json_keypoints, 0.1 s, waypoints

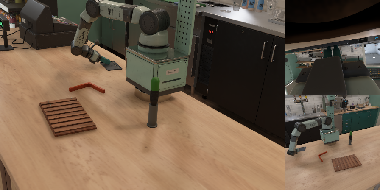R -20 -510 21, -86 20 -47, -23 -97 0, 10. Camera 1018 1282 736, -54 -73 -41, -82 57 6
{"arm": {"points": [83.1, -534.0, 77.2, -16.6, -495.0, 21.0, -23.5, -524.3, 21.0]}}

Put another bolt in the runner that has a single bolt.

{"arm": {"points": [83.1, -533.9, 76.9, -17.7, -499.7, 20.6, -22.3, -519.2, 20.6]}}
